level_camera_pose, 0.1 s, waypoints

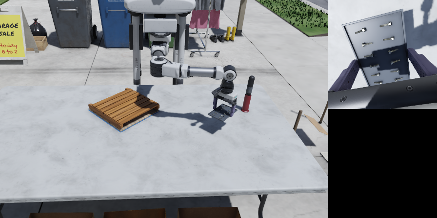R 341 841 1293, 0 100 0, -74 0 67, 96. Base. Camera 1727, 1 54 84, 100 -2 0
R585710573500600500426500567096 B500500500

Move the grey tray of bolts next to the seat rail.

R578708573499600500426500567086
